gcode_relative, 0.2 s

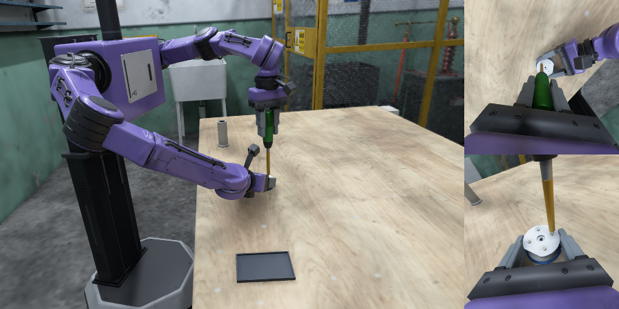R 542 -113 20, 21 88 -43, 97 -23 0, 65. L 564 -113 179, 0 0 -100, -80 -60 0, 30. Camera 683 -969 469, -24 89 -38, 97 24 -5

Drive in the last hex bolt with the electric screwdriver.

T1 G91 G1 X0.0 Y0.0 Z0.0 A0.0 B0.0 C0.0 S60.2
T2 G91 G1 X-1.3 Y-0.6 Z-3.1 A0.0 B0.0 C0.0 S0.0
